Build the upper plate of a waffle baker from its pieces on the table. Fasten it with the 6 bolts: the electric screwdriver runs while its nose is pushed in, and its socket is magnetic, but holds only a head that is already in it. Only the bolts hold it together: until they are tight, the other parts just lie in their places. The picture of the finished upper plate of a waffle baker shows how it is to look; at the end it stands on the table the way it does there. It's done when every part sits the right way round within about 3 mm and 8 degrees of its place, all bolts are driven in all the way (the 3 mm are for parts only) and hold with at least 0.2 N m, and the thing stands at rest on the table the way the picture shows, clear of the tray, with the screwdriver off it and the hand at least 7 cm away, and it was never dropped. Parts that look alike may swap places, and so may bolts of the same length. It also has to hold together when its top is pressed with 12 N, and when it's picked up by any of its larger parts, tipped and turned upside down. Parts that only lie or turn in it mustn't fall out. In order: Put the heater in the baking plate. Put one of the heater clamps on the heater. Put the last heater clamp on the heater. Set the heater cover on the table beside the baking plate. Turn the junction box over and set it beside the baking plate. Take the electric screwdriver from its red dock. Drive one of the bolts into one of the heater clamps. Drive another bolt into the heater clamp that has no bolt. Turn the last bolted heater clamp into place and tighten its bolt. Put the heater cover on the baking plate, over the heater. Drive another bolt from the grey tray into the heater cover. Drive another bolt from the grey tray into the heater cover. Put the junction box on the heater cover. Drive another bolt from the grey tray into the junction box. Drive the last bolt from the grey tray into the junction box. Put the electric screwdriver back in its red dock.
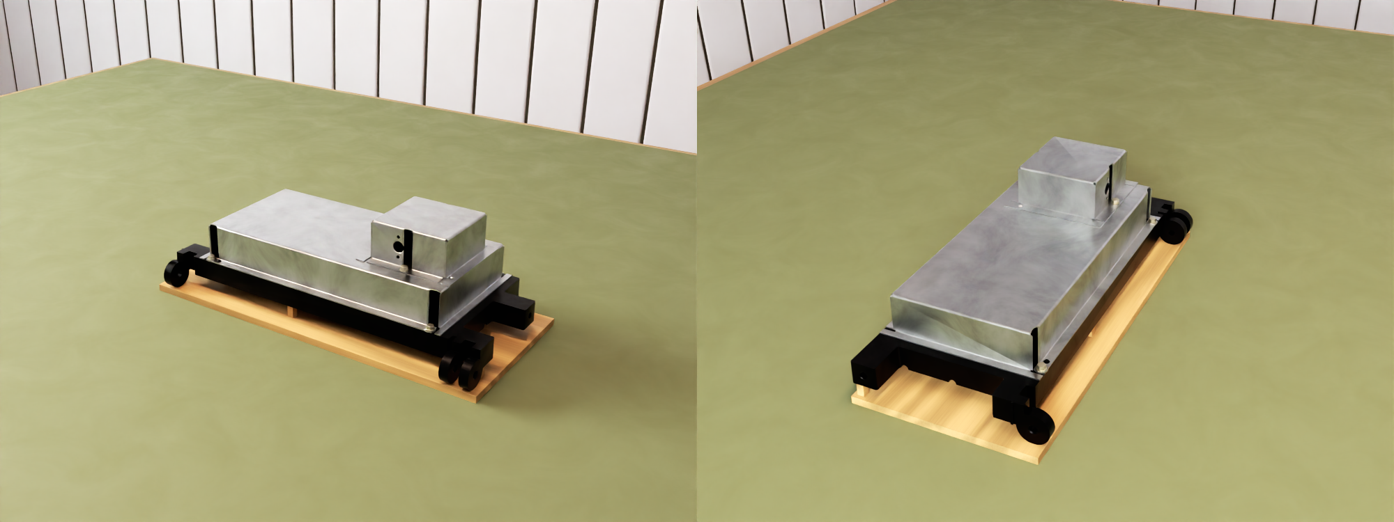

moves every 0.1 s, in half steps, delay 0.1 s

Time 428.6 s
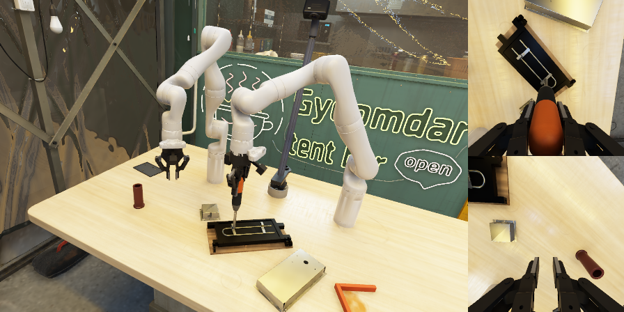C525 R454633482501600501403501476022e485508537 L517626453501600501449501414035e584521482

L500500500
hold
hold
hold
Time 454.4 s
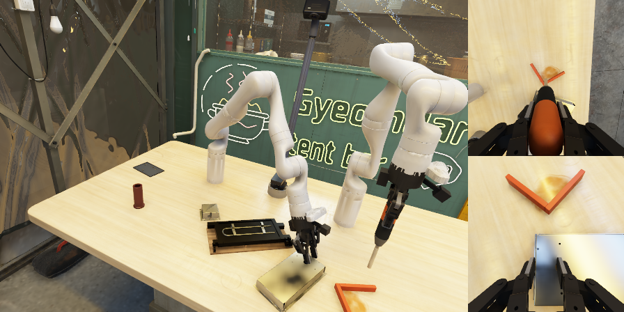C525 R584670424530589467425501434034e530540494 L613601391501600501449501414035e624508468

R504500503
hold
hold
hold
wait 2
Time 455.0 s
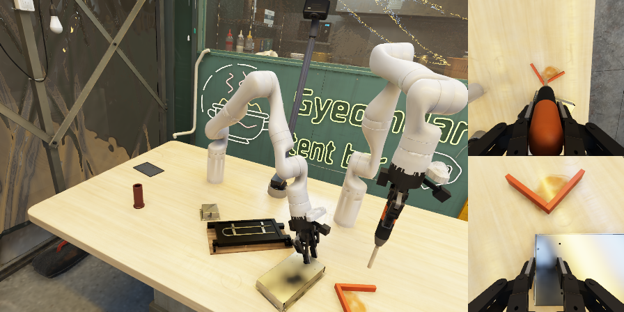C525 R585670424530589467425501434034e530540494 L613601391501600501449501414035e624508468

hold
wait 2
R500498500
R499492498
R499478498
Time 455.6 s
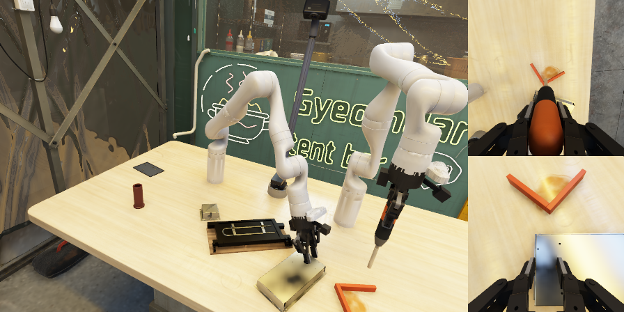C525 R585670425530589467425501434034e530540494 L613601391501600501449501414035e624508468

R501458497
R497442499498502501500
R491438509499504503500
R482442521499508503500
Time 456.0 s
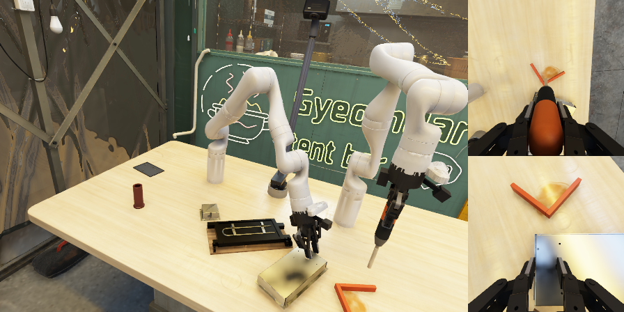C525 R585663425531589467425502434034e529536497 L613601391501600501449501414035e624508468

R471452535498514501500
R455470553498522501500
R443484568499528503500
R437488574499532503500
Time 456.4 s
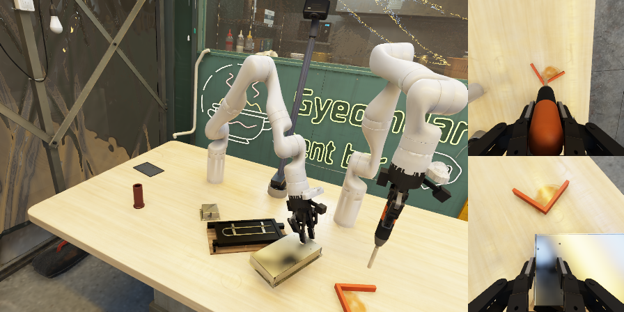C525 R580654430528590465420502440034e528527509 L613601391501600501449501414035e624508468

R436492576499532503500
R436496576499532503500
R437500574500532504500
R446506565500528504500
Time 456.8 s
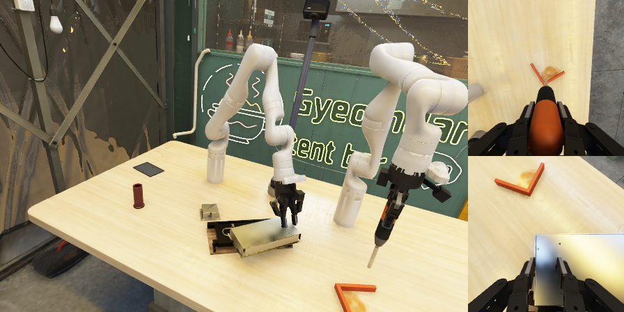C525 R567652446520590460408503461034e530519525 L613601391501600501449501414035e624508468

R456512550497522504500
R470520534499514503500
R484526517500506504500
R492526506500502504500
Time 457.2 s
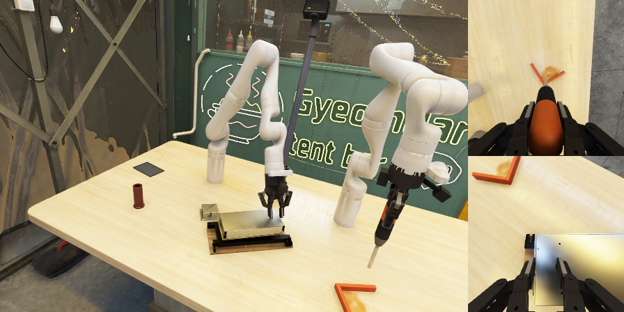C525 R556654458511589457402503479034e534517535 L613601391501600501449501414035e624508468

R497520504
R498512501
hold
R500500500
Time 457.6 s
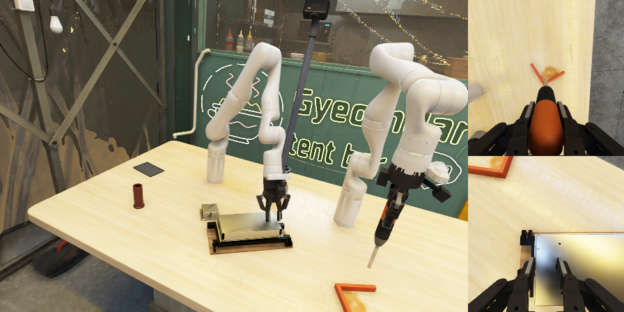C525 R555658459510590457402502480034e536519533 L613601391501600501449501414035e624508468

R500498500499500503500
hold
hold
hold
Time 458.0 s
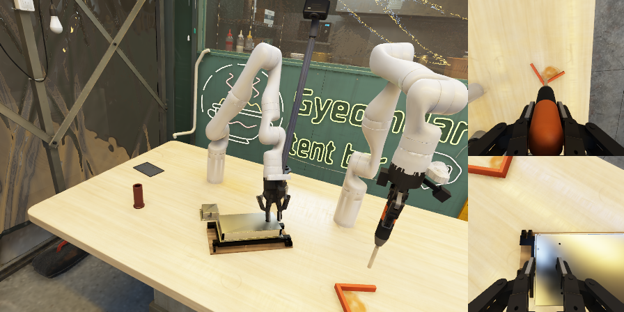C525 R555659459510590457402501480034e537519533 L613601391501600501449501414035e624508468

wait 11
R501500502
hold
R502502504
R499502503
R500502504498500501500
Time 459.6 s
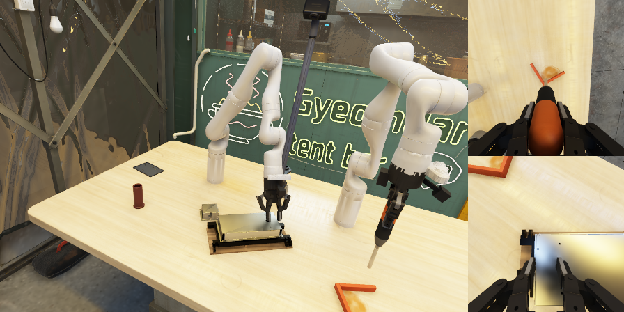C525 R556659460510590457402501480034e537519533 L613601391501600501449501414035e624508468

R499502503
hold
hold
hold
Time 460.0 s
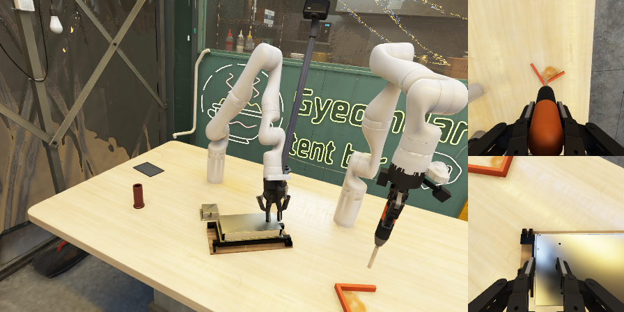C525 R556659460510589456402502481034e537519533 L613601391501600501449501414035e624508468

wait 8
R500500500
R500502500
R500506500
R497510499
R497512499
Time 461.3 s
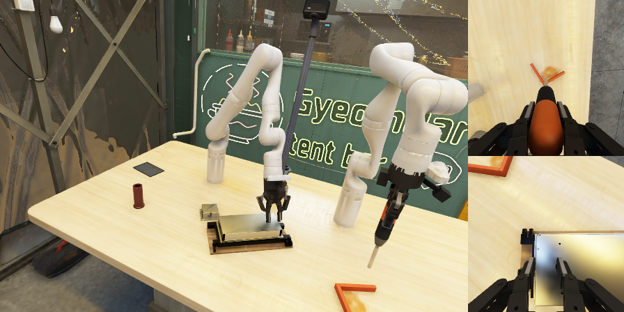C525 R556660460510589456402502480034e538520532 L613601391501600501449501414035e624508468

R498512501
R498512501
hold
R497510499
R497508499
R497506499
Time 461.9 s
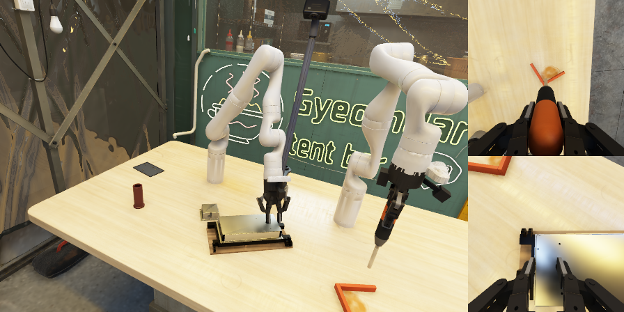C525 R556661460510589456402501480034e539520532 L613601391501600501449501414035e624508468

R499506498
R499504498
hold
R500504500
hold
R499504503
R499506503
hold
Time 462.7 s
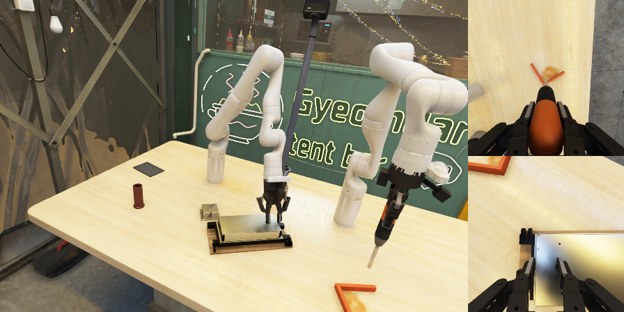C525 R556661460510589456402501481034e539520532 L613601391501600501449501414035e624508468

R498506501
R497506499
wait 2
R499504498
hold
R501506497499496503500
R502504499
